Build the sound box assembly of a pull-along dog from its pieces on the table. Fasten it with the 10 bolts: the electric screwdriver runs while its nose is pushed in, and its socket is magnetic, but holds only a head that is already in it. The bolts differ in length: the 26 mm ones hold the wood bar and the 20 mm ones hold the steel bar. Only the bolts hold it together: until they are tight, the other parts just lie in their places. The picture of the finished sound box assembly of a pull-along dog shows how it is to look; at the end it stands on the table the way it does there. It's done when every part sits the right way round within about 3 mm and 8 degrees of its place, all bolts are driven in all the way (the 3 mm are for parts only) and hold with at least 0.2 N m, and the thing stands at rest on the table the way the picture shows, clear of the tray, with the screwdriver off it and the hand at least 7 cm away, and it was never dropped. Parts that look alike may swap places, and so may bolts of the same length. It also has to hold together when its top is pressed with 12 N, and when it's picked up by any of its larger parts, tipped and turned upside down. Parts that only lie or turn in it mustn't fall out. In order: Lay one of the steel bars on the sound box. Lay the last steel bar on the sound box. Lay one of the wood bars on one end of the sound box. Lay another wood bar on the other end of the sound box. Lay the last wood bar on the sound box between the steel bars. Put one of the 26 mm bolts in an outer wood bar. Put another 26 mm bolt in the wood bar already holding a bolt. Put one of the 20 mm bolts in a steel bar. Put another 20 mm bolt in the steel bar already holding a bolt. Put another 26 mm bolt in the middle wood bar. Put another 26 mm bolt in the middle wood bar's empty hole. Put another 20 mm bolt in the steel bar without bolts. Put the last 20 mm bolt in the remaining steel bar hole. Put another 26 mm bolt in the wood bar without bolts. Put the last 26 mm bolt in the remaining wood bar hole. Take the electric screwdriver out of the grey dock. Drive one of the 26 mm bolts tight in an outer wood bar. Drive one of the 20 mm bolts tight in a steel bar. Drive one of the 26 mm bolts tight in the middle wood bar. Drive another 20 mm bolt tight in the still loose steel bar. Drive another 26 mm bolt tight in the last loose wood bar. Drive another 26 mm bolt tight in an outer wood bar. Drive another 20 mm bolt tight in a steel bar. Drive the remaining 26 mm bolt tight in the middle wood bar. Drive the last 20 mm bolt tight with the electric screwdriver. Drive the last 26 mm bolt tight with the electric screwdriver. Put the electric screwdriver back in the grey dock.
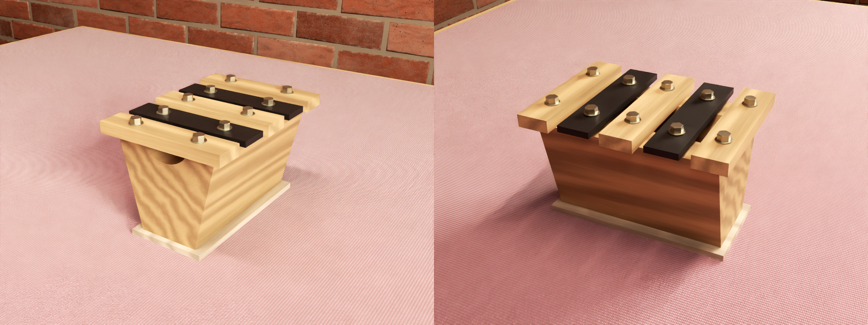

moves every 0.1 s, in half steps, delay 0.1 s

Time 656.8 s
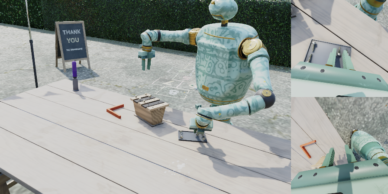C521 R498618662501600499577500564034e517569733 L573667548509574566599497490020e639605523

L500510500
L500508500
L502508501
L502506501
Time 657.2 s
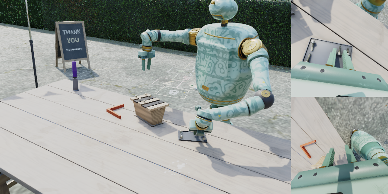C521 R498618662501600499577500564034e517569733 L573669547509574566599497490020e639605524

hold
L499502502
L499500502500502500479
hold
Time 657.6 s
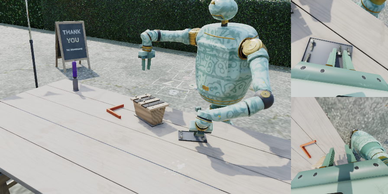C521 R498618662501600499577500564034e517569733 L573671548509574566599497490020e639606524

hold
hold
hold
hold
